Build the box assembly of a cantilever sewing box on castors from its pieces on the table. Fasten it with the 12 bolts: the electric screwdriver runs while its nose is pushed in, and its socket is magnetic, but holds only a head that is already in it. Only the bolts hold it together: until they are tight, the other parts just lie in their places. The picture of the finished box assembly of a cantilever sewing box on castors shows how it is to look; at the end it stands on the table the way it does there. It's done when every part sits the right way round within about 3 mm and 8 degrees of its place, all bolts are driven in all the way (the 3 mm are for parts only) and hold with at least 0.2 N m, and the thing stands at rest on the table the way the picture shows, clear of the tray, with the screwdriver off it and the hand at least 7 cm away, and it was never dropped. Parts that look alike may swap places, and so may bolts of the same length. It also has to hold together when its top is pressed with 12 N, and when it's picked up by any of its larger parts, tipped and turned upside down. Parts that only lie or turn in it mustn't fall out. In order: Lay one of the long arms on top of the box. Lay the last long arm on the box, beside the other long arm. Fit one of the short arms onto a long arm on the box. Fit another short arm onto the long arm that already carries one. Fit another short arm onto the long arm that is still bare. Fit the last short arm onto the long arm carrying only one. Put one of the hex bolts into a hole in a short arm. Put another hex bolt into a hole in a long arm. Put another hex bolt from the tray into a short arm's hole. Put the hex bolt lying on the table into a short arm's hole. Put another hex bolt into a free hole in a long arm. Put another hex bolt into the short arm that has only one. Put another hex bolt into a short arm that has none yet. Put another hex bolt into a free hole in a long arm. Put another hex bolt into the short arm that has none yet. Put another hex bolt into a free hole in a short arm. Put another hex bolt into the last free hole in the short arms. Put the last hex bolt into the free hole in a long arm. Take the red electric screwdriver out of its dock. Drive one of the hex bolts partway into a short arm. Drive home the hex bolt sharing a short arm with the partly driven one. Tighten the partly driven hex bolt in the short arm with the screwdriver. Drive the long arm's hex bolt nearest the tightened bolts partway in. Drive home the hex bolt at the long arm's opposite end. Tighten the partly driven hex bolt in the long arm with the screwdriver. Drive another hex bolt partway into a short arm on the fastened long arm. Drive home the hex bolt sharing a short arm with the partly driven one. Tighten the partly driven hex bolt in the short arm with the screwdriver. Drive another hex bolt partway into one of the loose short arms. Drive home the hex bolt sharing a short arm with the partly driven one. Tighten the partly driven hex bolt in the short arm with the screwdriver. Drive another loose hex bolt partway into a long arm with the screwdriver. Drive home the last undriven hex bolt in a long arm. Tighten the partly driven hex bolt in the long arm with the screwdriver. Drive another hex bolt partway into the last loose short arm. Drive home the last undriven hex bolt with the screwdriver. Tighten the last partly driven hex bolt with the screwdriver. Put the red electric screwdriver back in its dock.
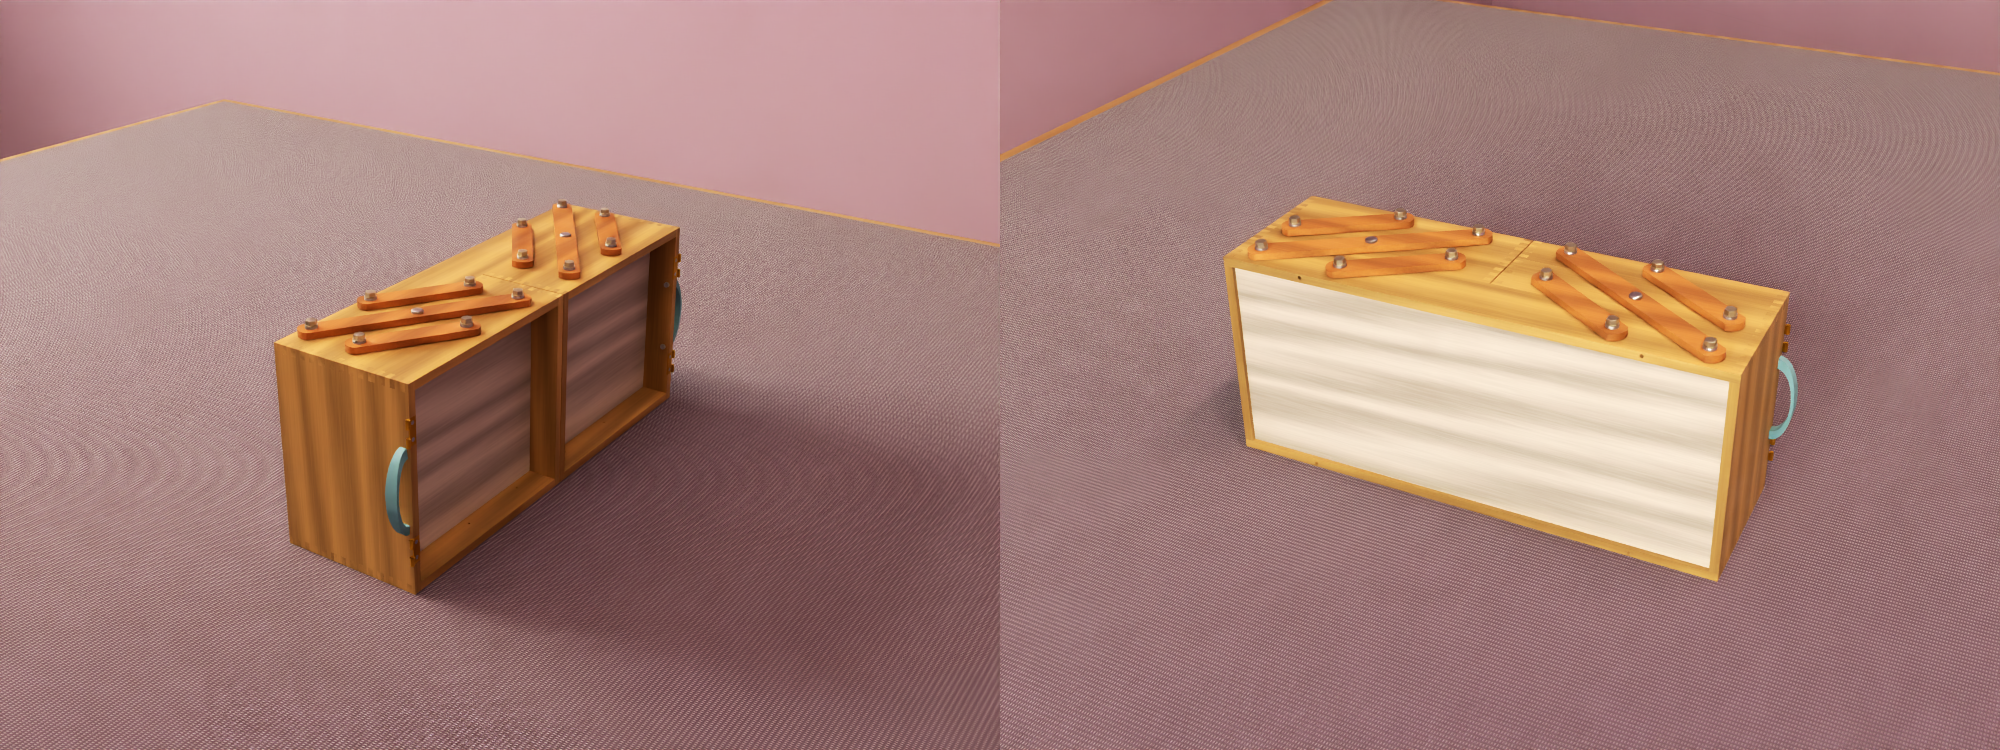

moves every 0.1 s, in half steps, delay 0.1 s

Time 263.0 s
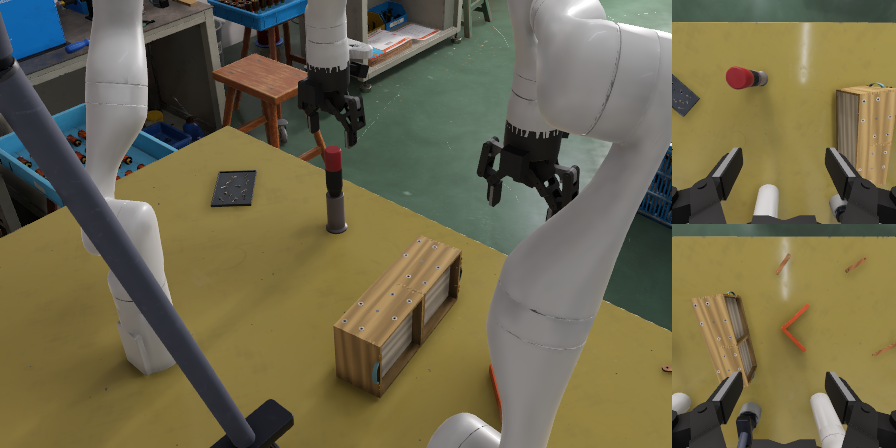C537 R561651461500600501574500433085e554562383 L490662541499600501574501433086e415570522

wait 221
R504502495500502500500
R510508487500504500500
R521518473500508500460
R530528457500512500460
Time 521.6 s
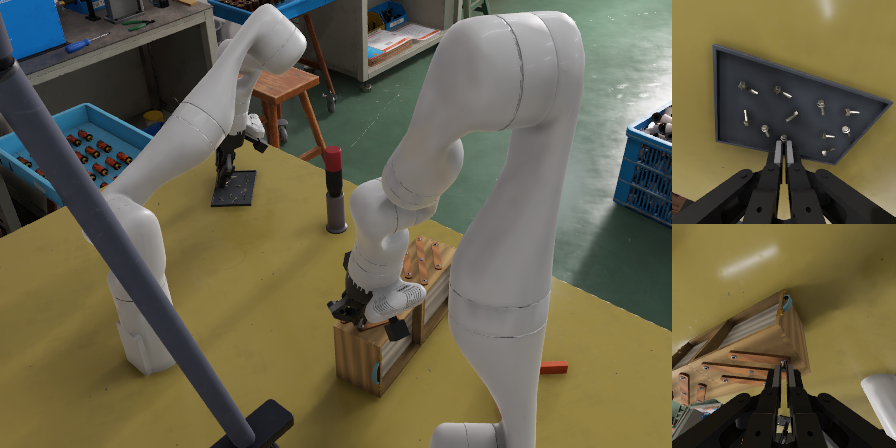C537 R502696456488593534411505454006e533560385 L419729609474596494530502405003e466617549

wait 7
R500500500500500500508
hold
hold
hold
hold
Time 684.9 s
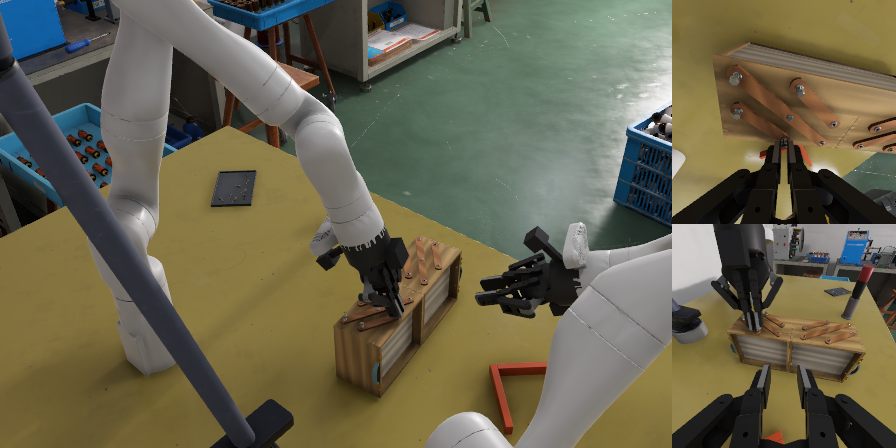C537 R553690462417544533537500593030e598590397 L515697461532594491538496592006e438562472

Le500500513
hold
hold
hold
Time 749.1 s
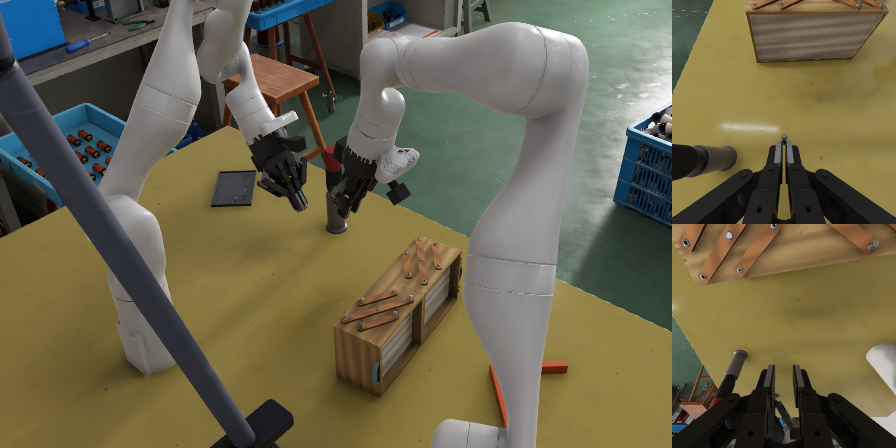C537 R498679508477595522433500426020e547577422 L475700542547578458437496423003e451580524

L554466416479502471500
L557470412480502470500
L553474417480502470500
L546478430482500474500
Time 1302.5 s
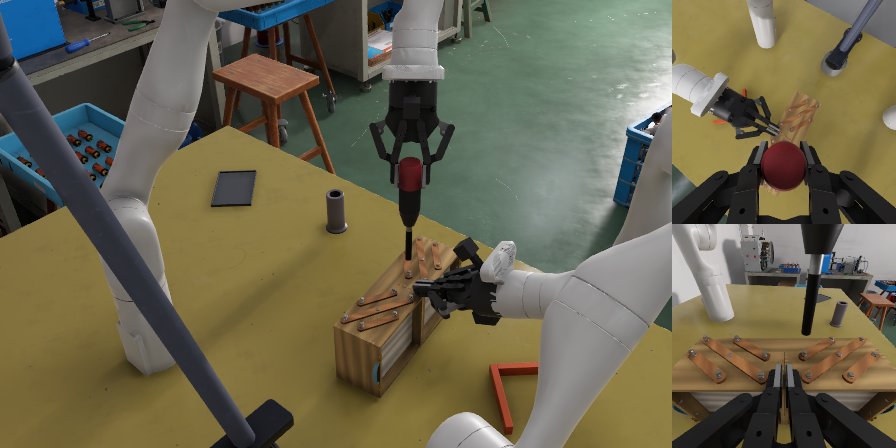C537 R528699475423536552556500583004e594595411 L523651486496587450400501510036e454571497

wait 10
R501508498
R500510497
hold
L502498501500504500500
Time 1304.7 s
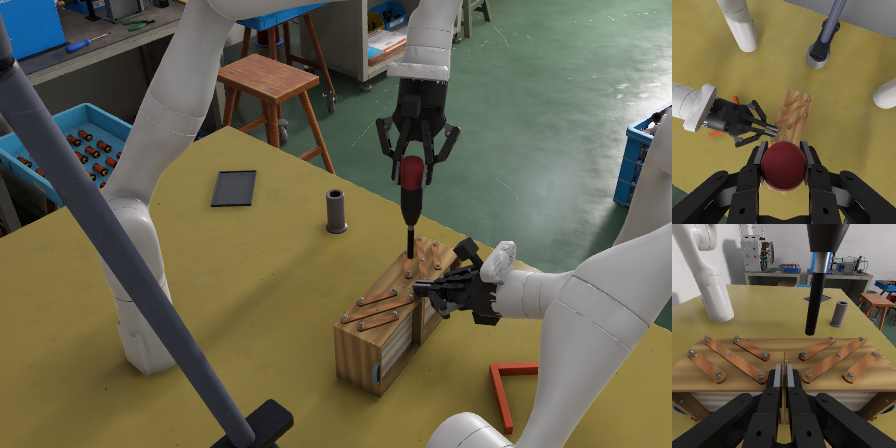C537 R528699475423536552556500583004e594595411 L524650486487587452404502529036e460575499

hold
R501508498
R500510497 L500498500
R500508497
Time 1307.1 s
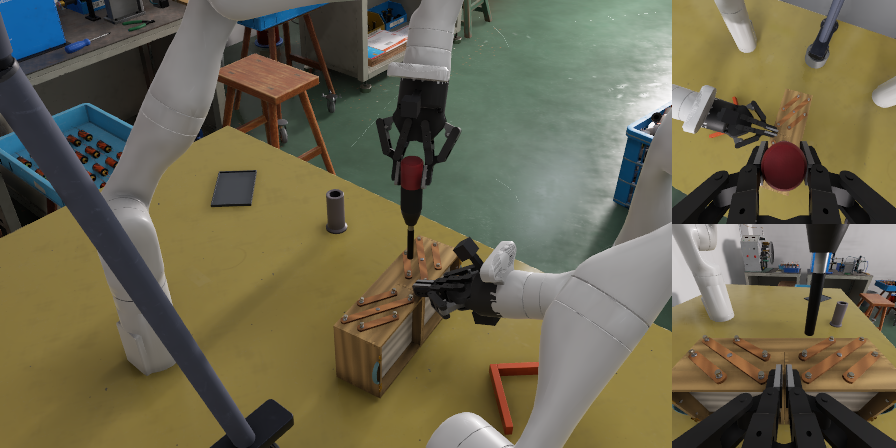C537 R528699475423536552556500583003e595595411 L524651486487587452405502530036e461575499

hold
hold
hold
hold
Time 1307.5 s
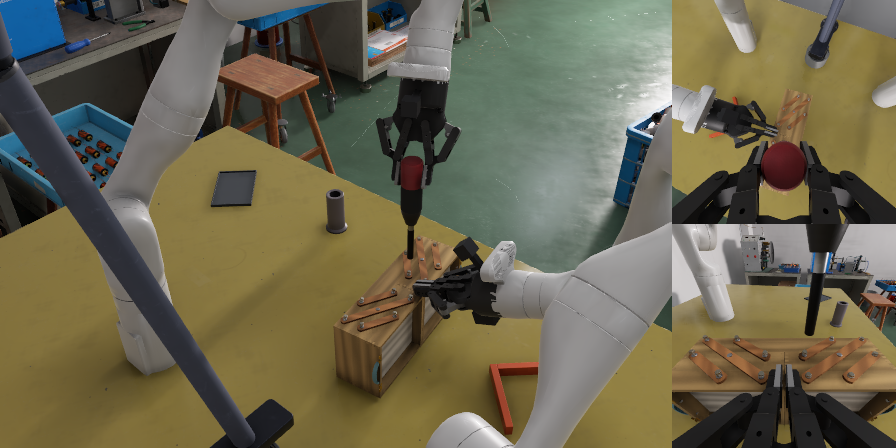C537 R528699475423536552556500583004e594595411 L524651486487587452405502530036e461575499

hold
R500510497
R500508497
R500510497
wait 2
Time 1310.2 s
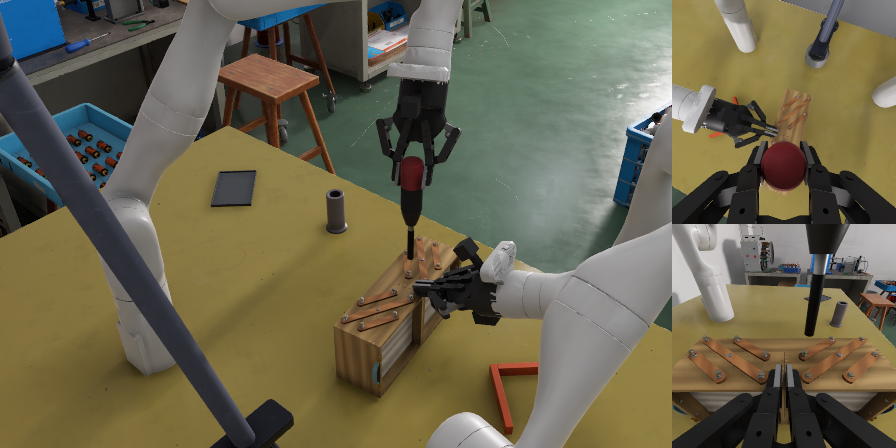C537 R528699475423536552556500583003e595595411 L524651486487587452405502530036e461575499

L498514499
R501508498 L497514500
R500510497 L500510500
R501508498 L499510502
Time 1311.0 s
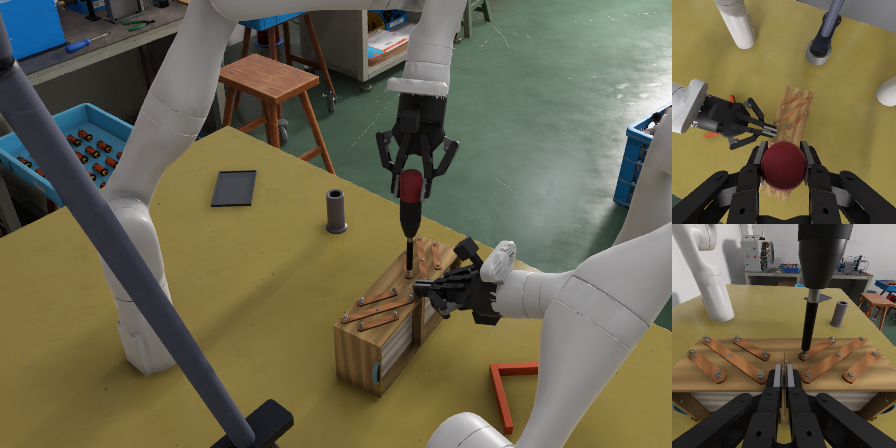C537 R528699475423536552556500583004e594595411 L524657486486587452405502530036e461576500

hold
hold
hold
hold
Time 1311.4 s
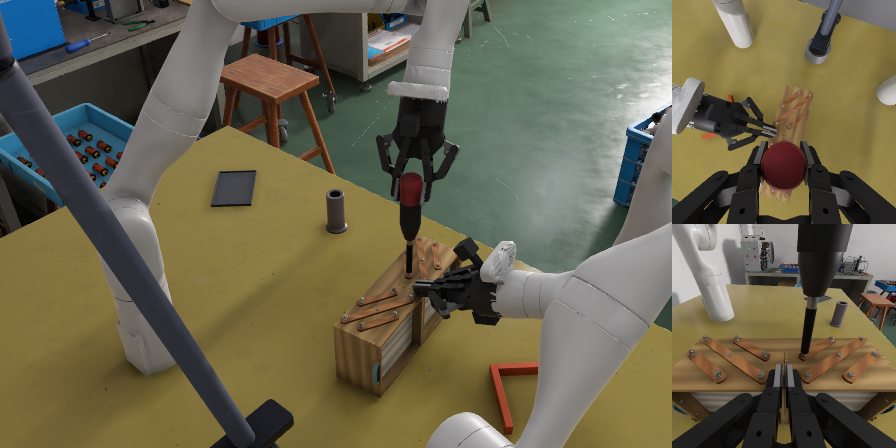C537 R528699475423536552556500583004e594595411 L524658486486587452405501531036e462576500

hold
hold
hold
R501508498
R500510497
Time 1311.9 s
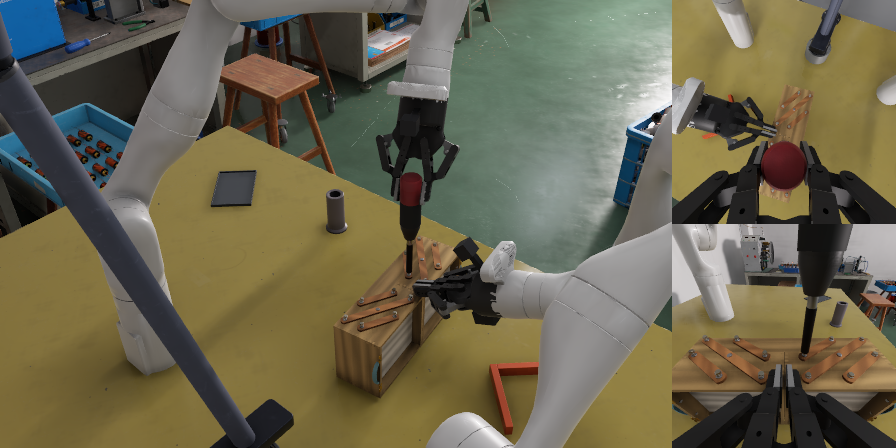C537 R528699475423536552556500583003e595595411 L524658486486587452405501531036e462576500

hold
hold
hold
hold
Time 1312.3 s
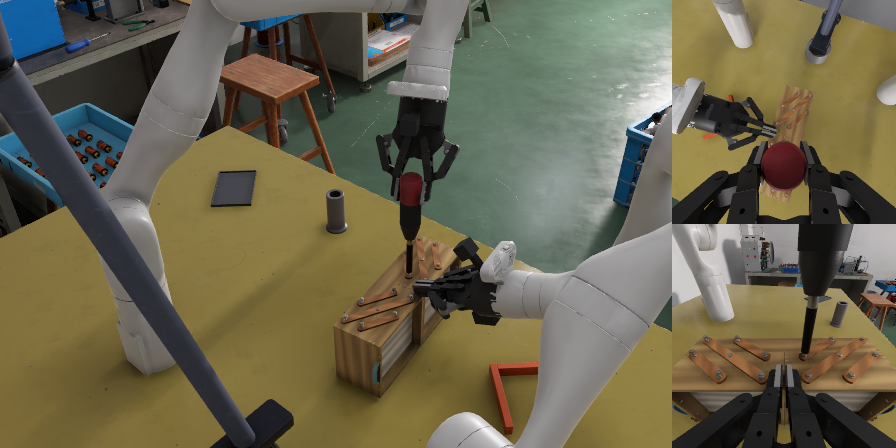C537 R528699475423536552556500583004e594595411 L524658486486587452405501531036e462576500

hold
hold
L499500502
hold
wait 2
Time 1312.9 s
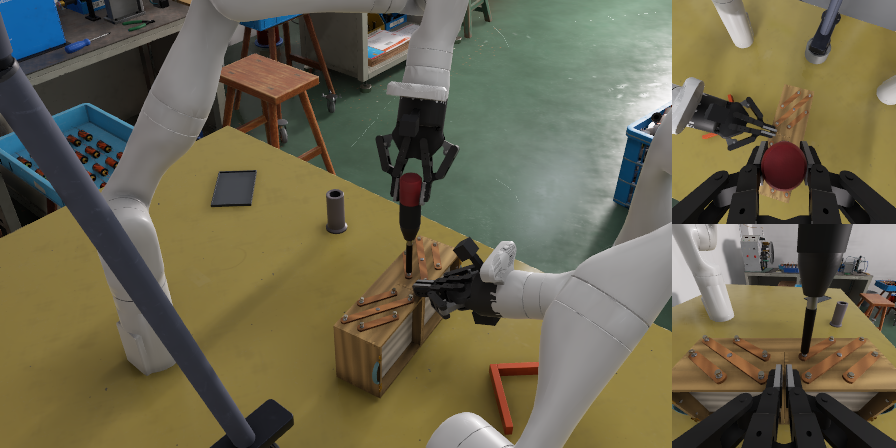C537 R528699475423536552556500583004e595595411 L523658486486587452405501531036e462576500

L499498502
hold
R501508498 L499500502
R500512497 L500502500
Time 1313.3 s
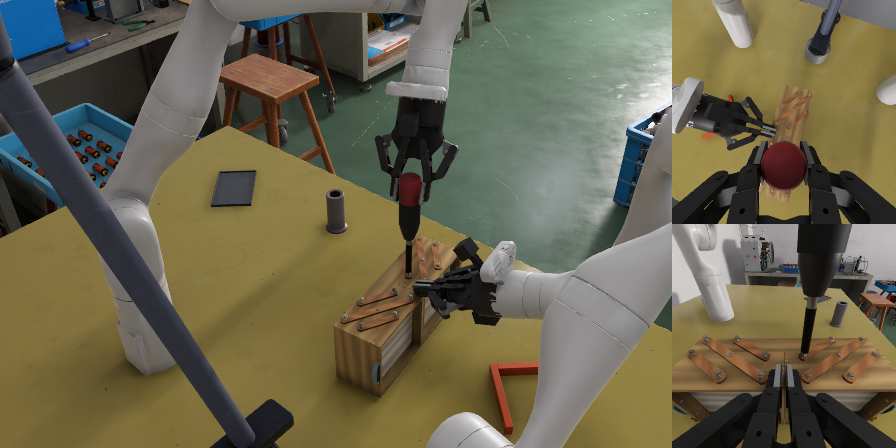C537 R528699475423536552556500583004e595595411 L523658486486587452405502531036e461576500

R501508498
R500510497
R501508498
R501512498
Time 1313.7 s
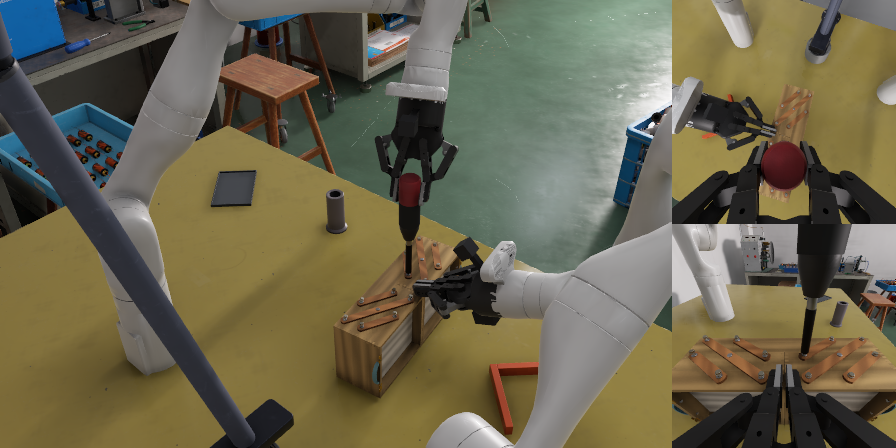C537 R528699475423536552556500583003e594595411 L523659486486587452405502531036e461576500

R500508497
R501512498
R500508497
R500510497
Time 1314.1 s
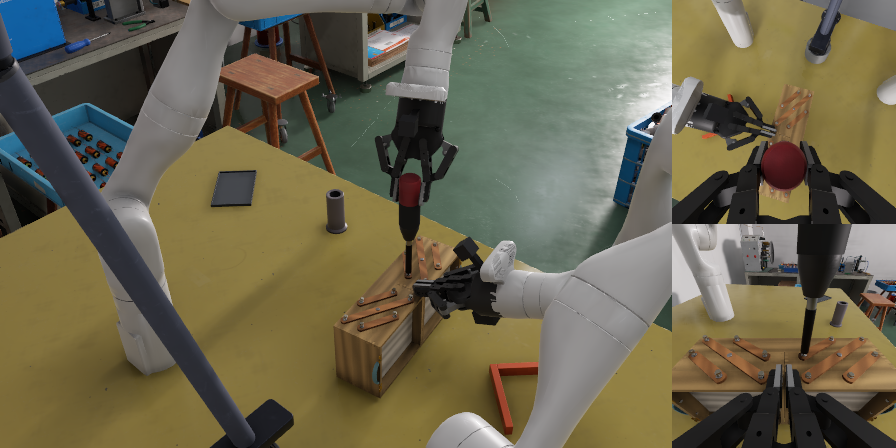C537 R528699475423536552556500583004e594595411 L523659486486587452405502531036e461576500

hold
R501506498
R500510497
R500508497
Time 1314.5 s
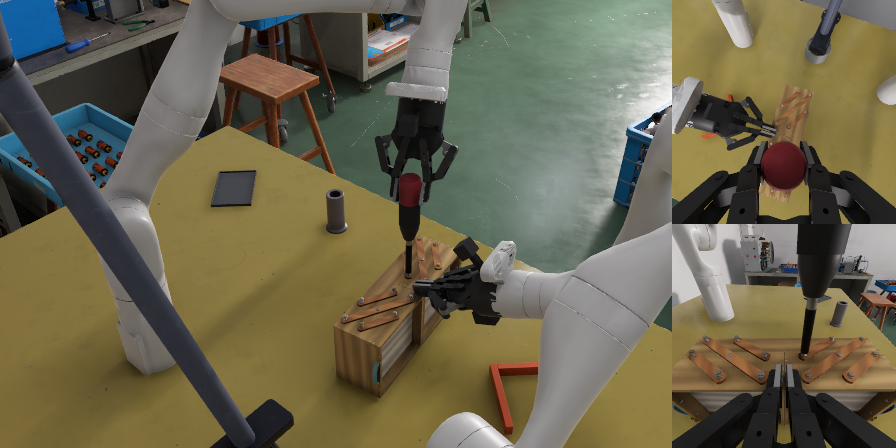C537 R528699475423536552556500583004e594595411 L523659486486587452405502531036e461576500

R500510497
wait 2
L500502500
L500506500
L500512500
hold
R501506498
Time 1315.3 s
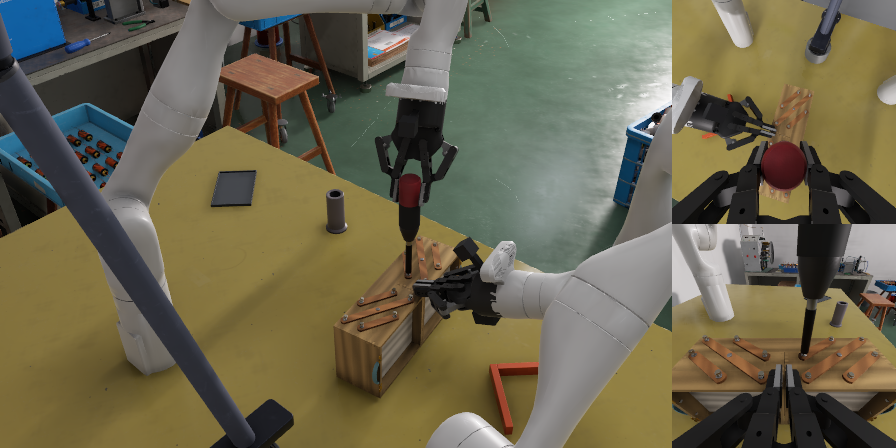C537 R528699475423536552556500583004e594595411 L523659486486587452405502531036e461576500

hold
R500510497
R501506498
R500510497
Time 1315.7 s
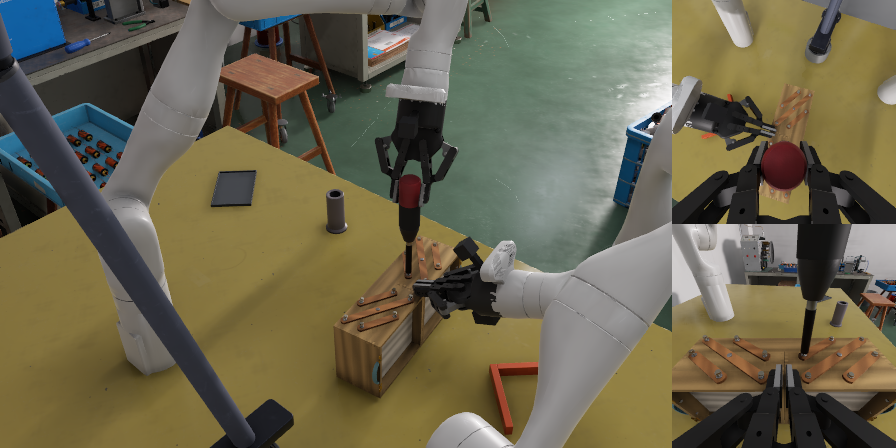C537 R528699475423536552556500583004e594595411 L523659486486587452405502531036e462576500

R501508498
R500510497
L498508499
hold
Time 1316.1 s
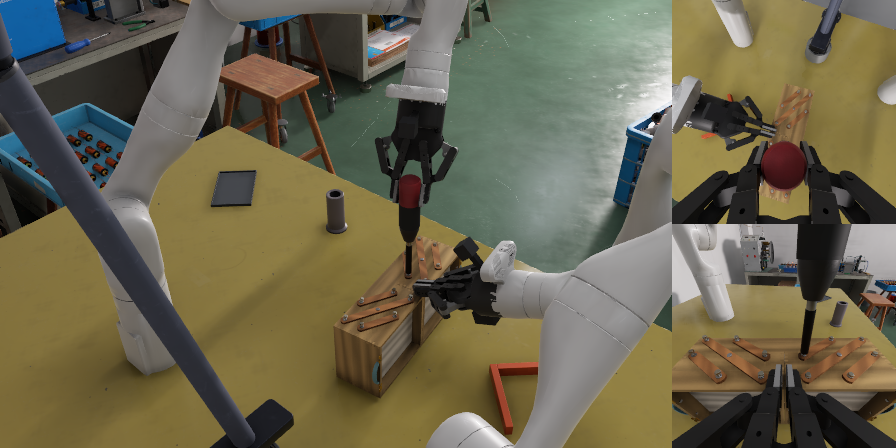C537 R528699475423536552556500583004e594595411 L523659486486587452405502531036e462576500

L500508500
hold
hold
hold
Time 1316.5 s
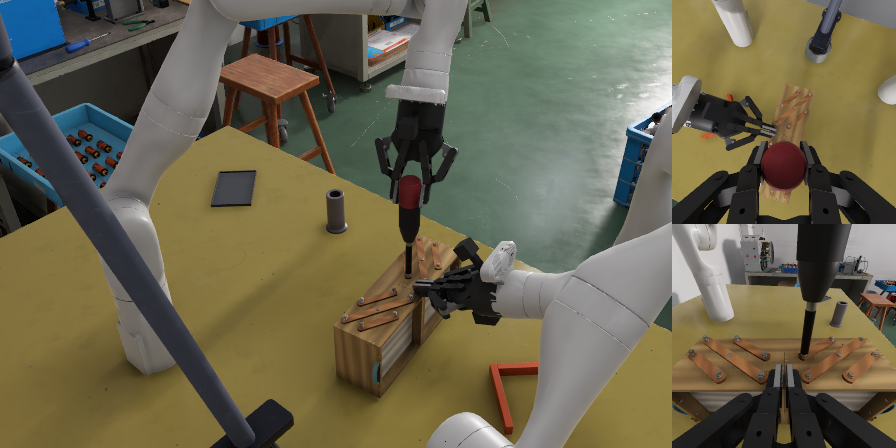C537 R528699475423536552556500583004e594595411 L523660486486587452405502531036e462576500

hold
hold
hold
R500508497
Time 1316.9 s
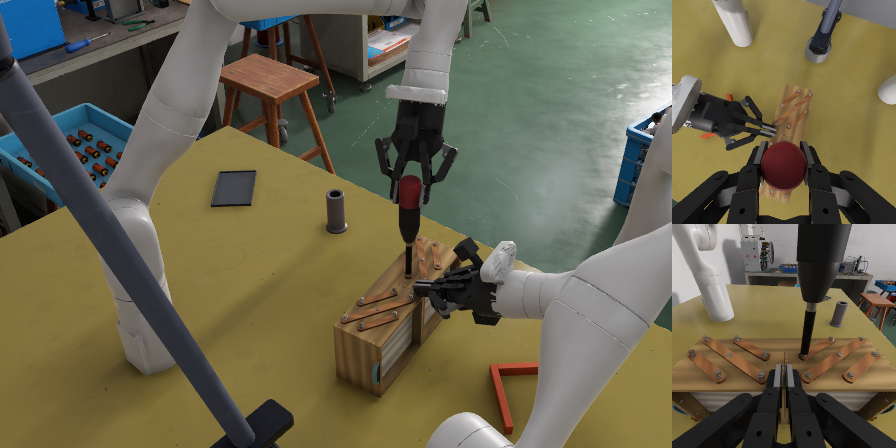C537 R528699475423536552556500583004e595595411 L523660486486587452405502531036e462576500

hold
R498510499
hold
L500504500
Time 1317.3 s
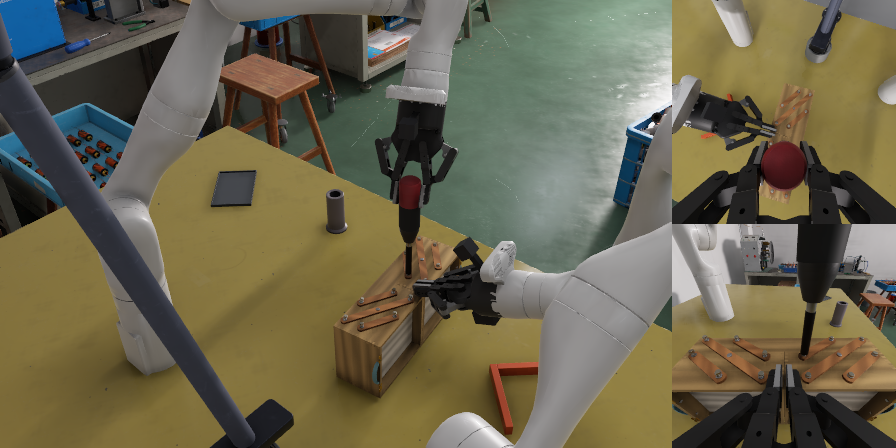C537 R528699475423536552556500583004e594595411 L523660486486587452405502531036e462576500

L500498500
L500496500
hold
hold
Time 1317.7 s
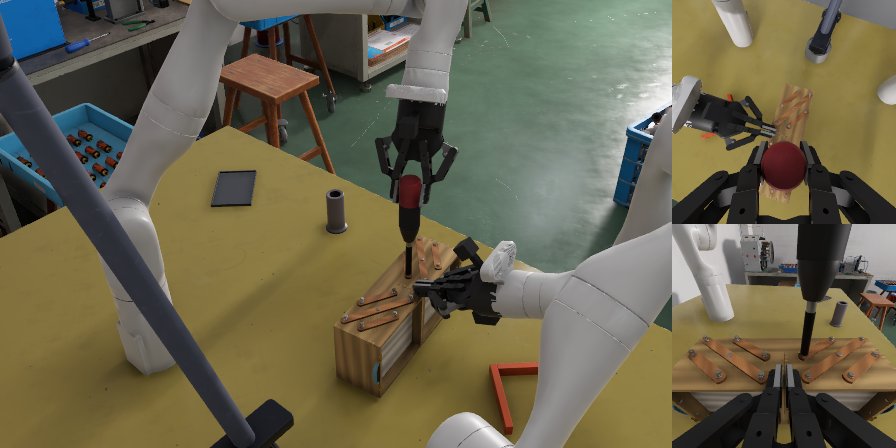C537 R528699475423536552556500583004e594595411 L523659486486587452405502531036e462576500

hold
R501506498
L500498500
R500510497
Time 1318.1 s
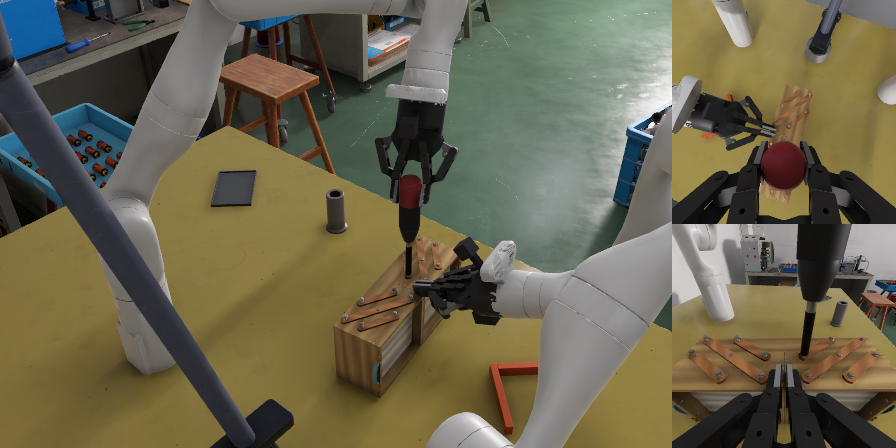C537 R528699475423536552556500583004e594595411 L523659486486587452405502531036e462576500

hold
hold
hold
R500508497
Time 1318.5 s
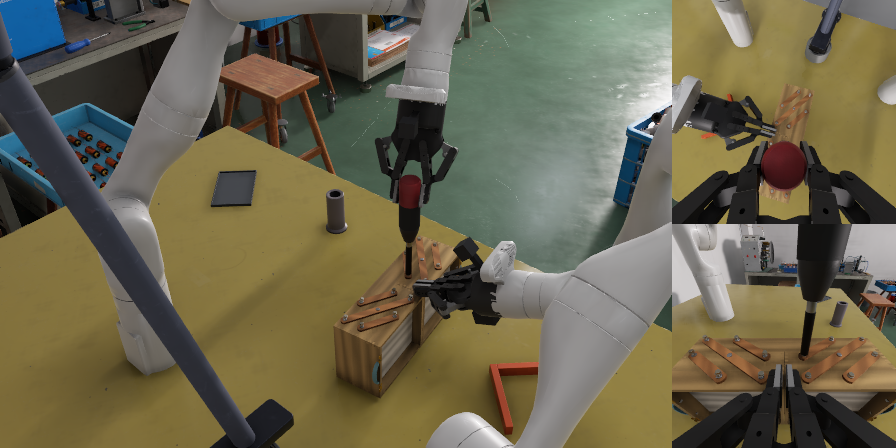C537 R528699475423536552556500583004e594595411 L523659486486587452405502531036e462576500

hold
R501506498 L500500500
R500508500 L500502500
L500504500
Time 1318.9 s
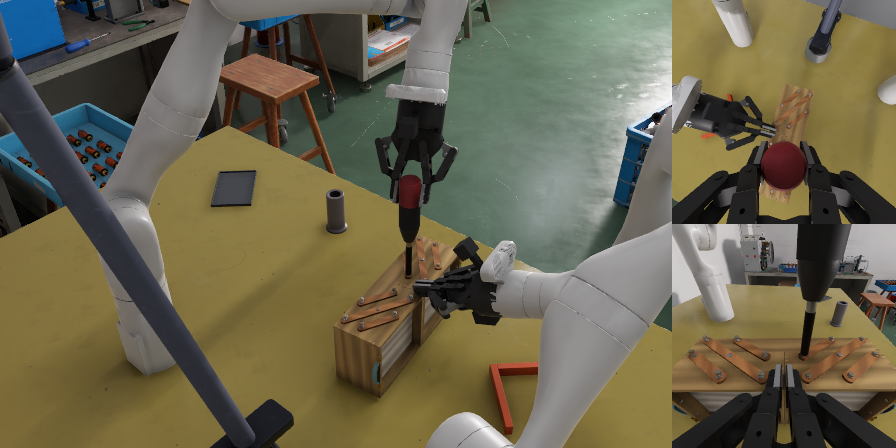C537 R528699475423536552556500583004e594595411 L523659486486587452405502531036e462576500

L500506500
L500508500
R500510497
L502508501
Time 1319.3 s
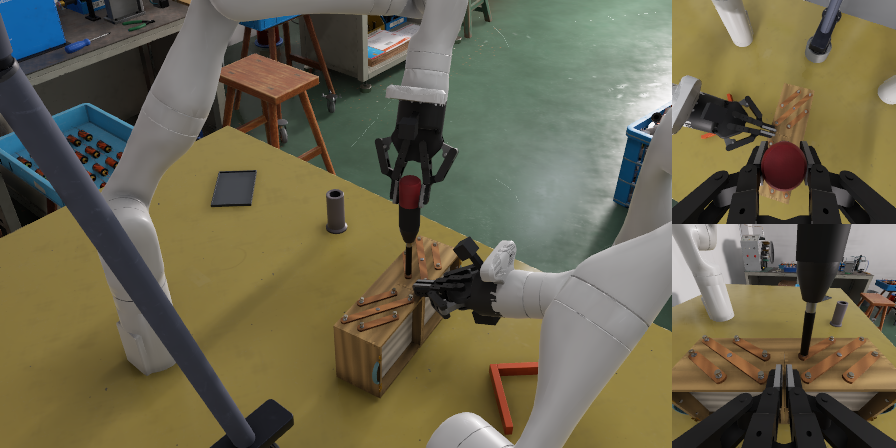C537 R528699475423536552556500583004e594595411 L523660486486587452405502531036e462576500

L502510501
L500510500
L500510500
L500510500
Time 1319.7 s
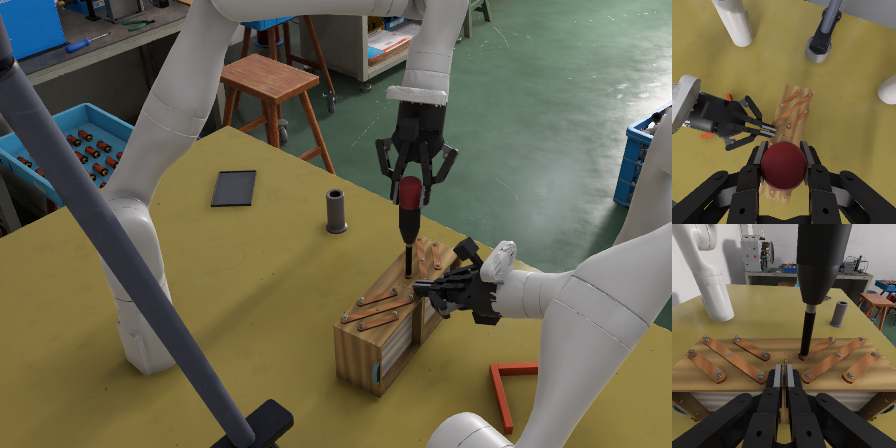C537 R528699475423536552556500583004e594595411 L523660486486587452405501531036e462576500

hold
L500510500
hold
L500510500
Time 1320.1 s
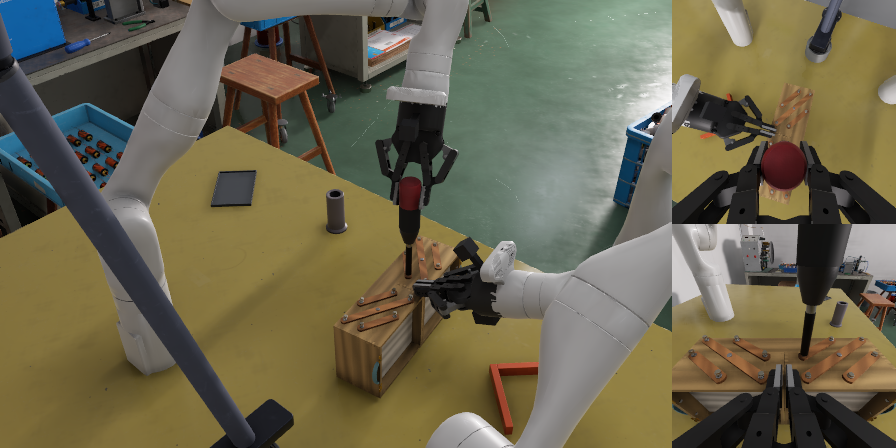C537 R528699475423536552556500583004e594595411 L523660486486587452405501531036e462576500

R500508497
hold
R500510497
hold
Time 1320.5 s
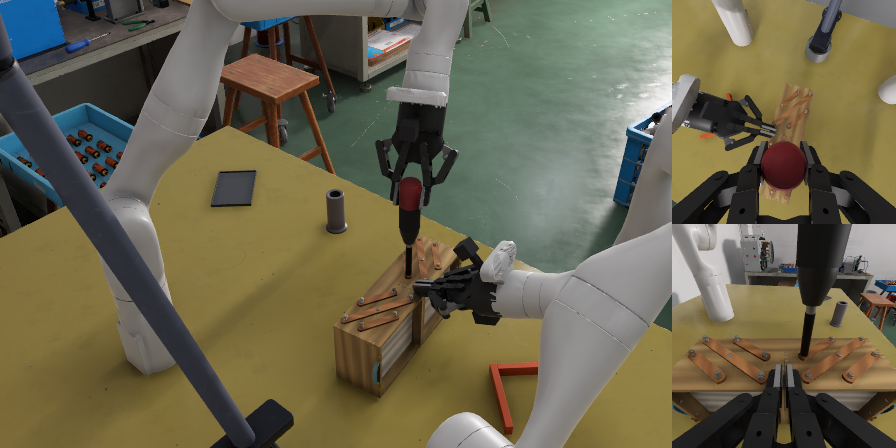C537 R528699475423536552556500583004e594595411 L523661486486587452405501531036e462576500

hold
hold
hold
L500508500500500500500
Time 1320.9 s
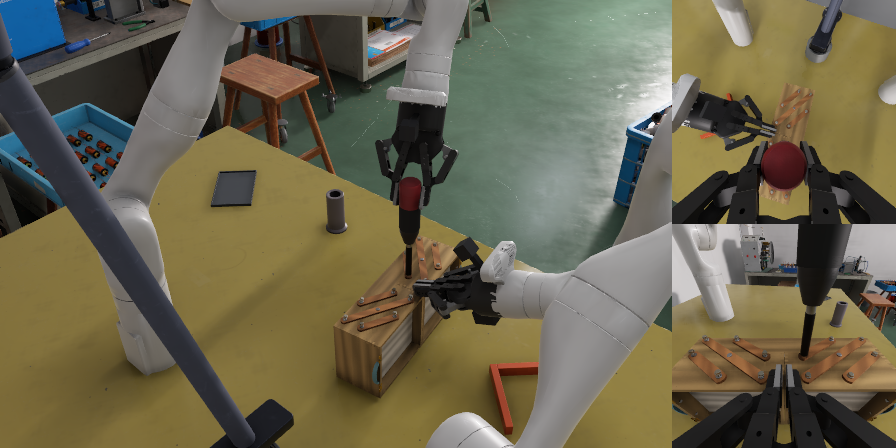C537 R528699475423536552556500583004e594595411 L523661486486587452405501530036e462576500

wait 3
R501508498
R500510497 L500502500
L500496500
L500496500
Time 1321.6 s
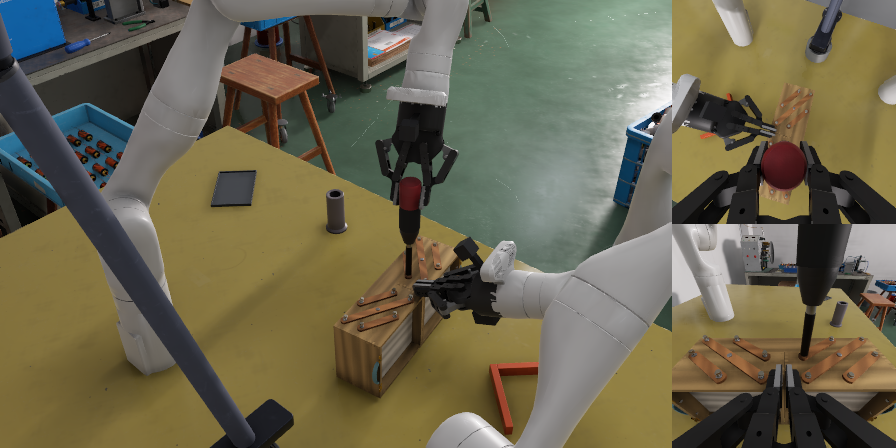C537 R528699475423536552556500583004e594595411 L523660486486587452405501530036e462576500

hold
R500506497
R500510497
hold
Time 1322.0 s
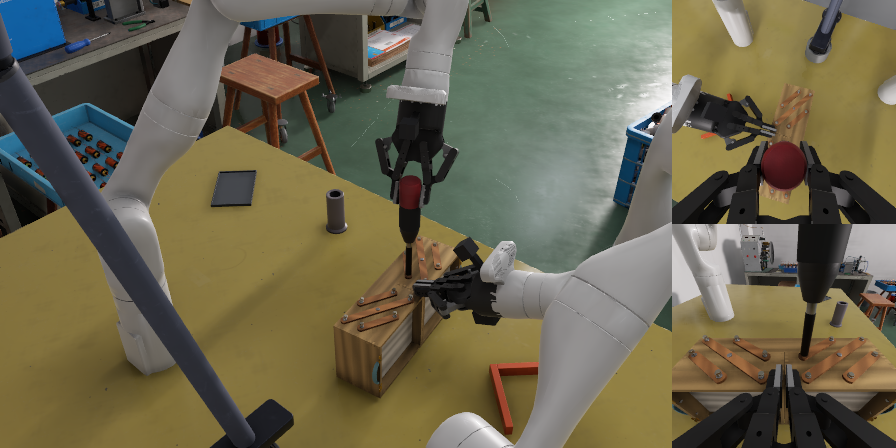C537 R528699475423536552556500583004e594595411 L523660486486587452405501530036e462576500

R500508497
hold
hold
hold
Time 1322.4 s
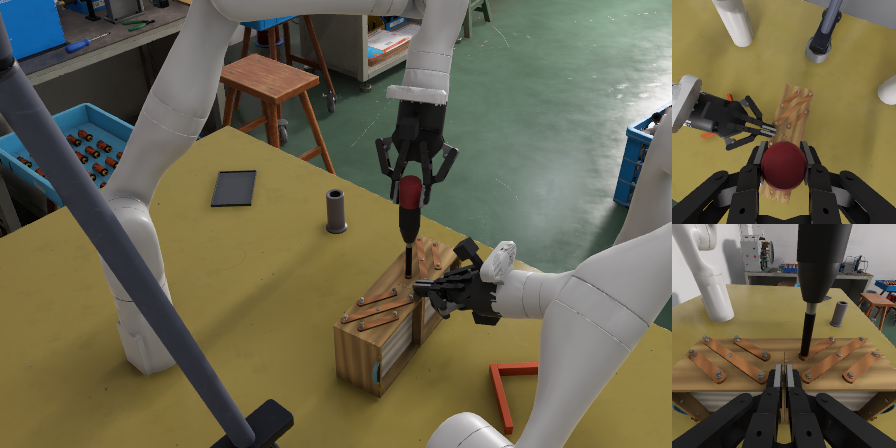C537 R528699475423536552556500583004e594595411 L523660486486587452405501530036e462576500

L500498500
R500510497 L501496498
L501488498
L500478500
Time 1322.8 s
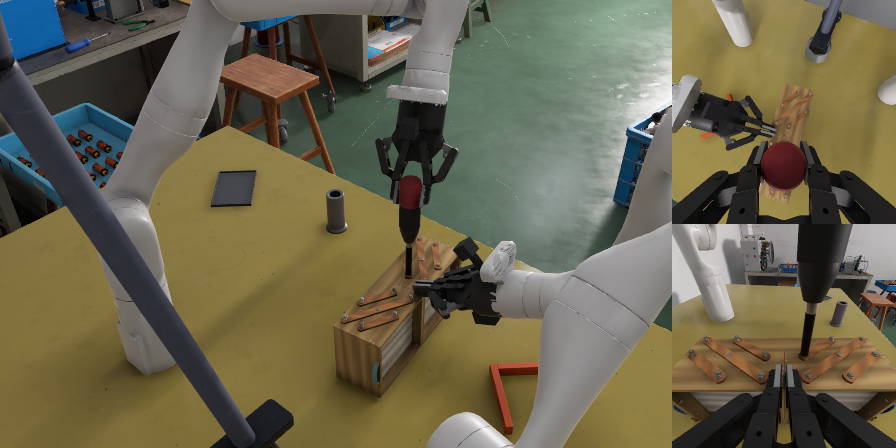C537 R528699475423536552556500583004e594595411 L523660486486587452405501530036e462576500

L500470503
R501506498 L500474510
R500510497 L499480524
L500482543
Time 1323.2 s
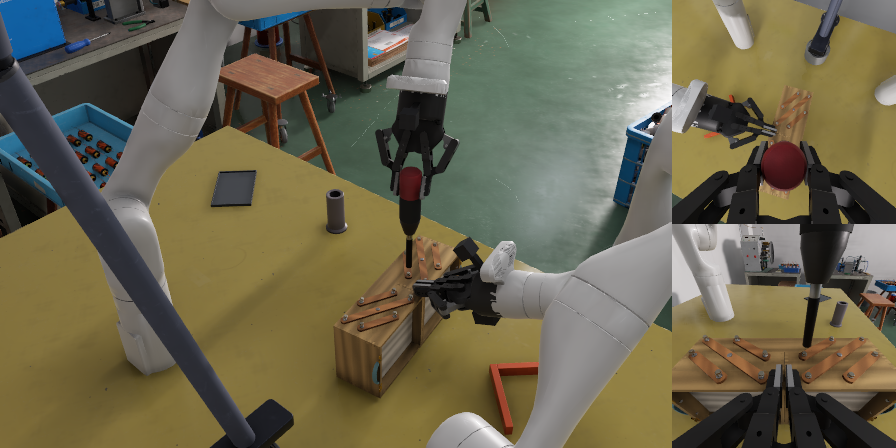C537 R528699475423536552556500583004e594595411 L523655486486587452405502530036e461576500

L501486551
L501490551
L500494543
L501496531
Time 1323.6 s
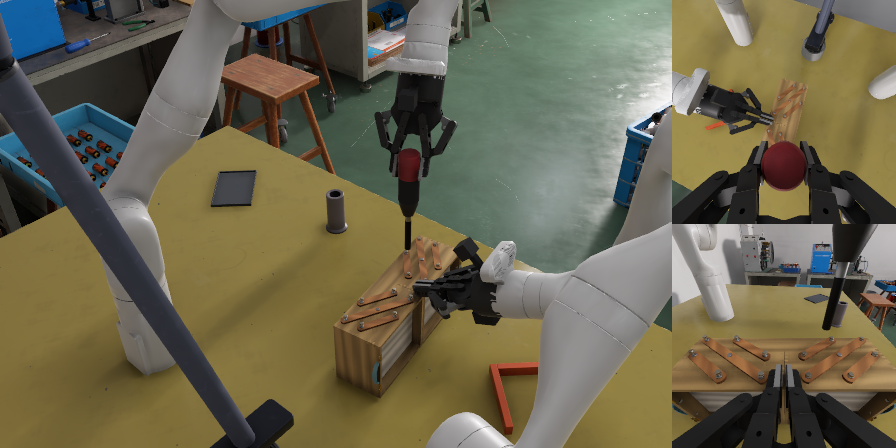C537 R528699475423536552556500583004e594595411 L524652496486587452405502530036e463578504

L499498517
hold
hold
L500498500
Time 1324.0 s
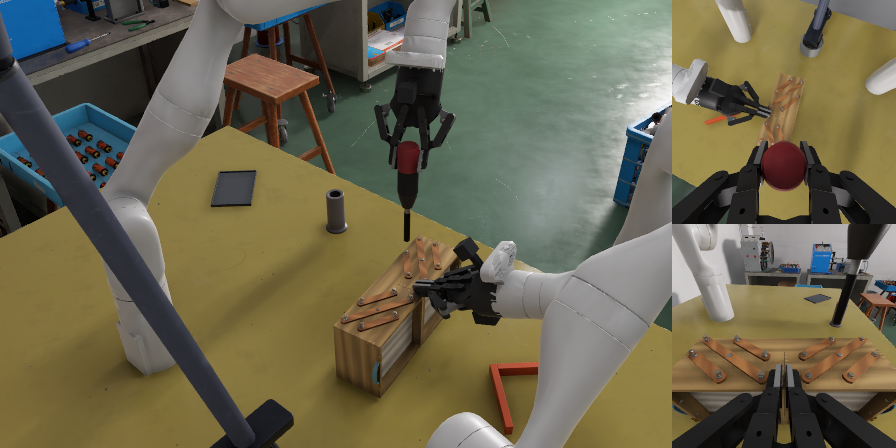C537 R528699475423536552556500583004e594595411 L523652500486587452405501530036e464579506

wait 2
R500508497
R498510499
R501508498
R500510497
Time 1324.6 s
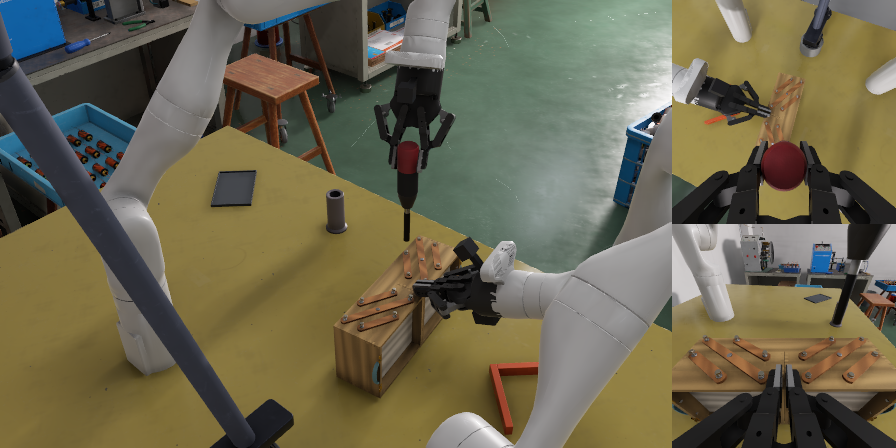C537 R528699475423536552556500583004e594595411 L523652500486587452405501530036e464579506

hold
hold
hold
hold
hold
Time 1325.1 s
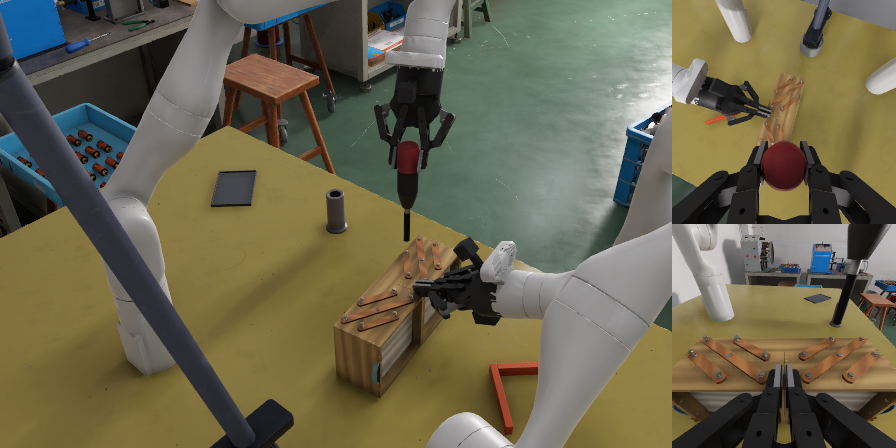C537 R528699475423536552556500583004e594595411 L523652500486587452405501530036e464579506

hold
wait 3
R501508498
hold
hold
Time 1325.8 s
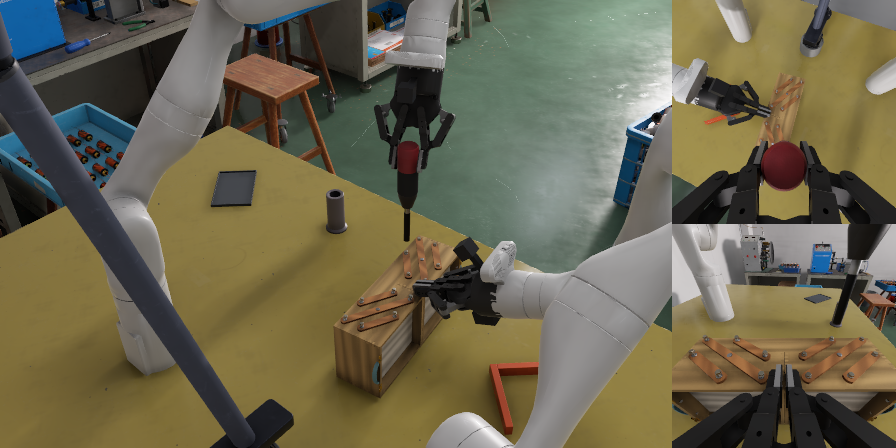C537 R528699475423536552556500583003e594595411 L523652500486587452405501530036e464579506

R500508497
hold
hold
hold
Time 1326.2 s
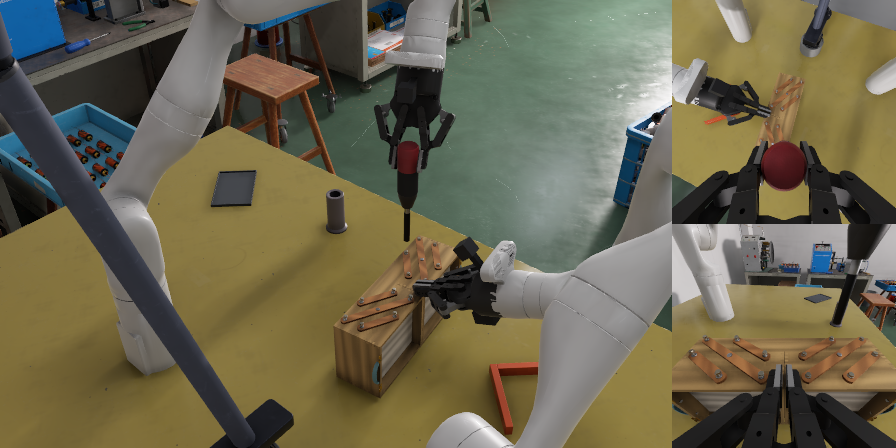C537 R528699475423536552556500583004e594595411 L523652500486587452405501530036e464579506

hold
hold
hold
hold
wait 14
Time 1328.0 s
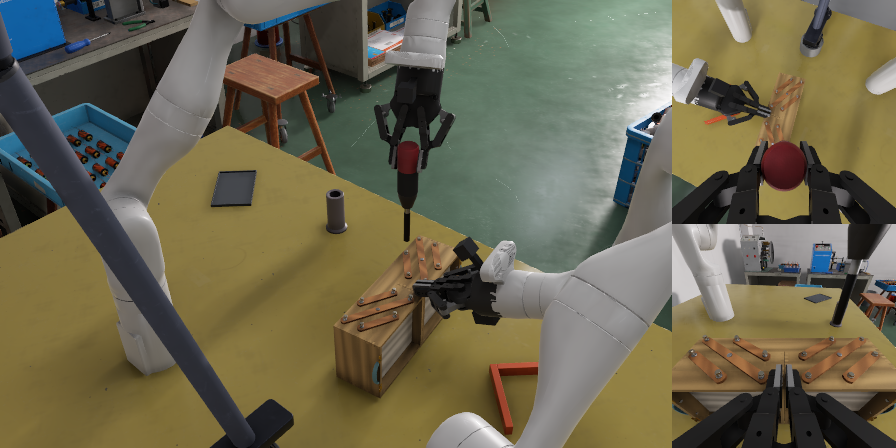C537 R528699475423536552556500583004e594595411 L523652500486587452405501530036e464579506

hold
hold
hold
hold
hold
